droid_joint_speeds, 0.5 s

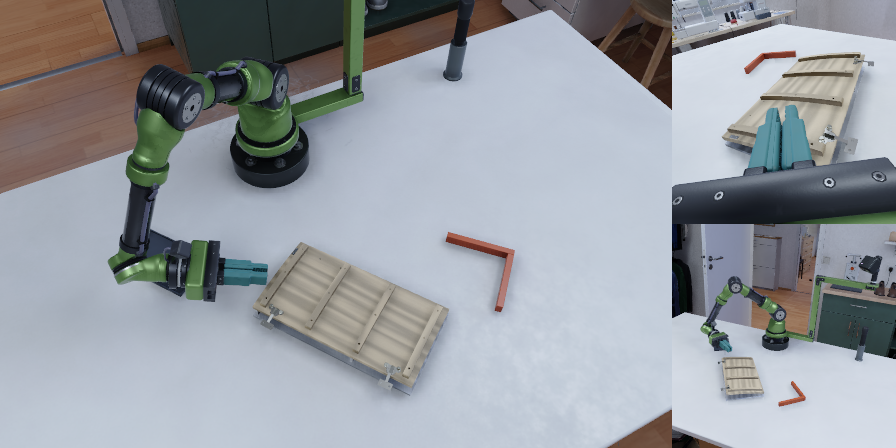R joints 46 50 -12 106 20 124 -26, 318 -145 88, 41 89 -18, 91 -42 0, 6. Camera 854 -260 967, -53 26 -81, 45 90 0

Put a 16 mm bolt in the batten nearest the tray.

[-0.02, 0.12, 0.03, -0.19, 0.04, 0.04, 0.06, 1.00]
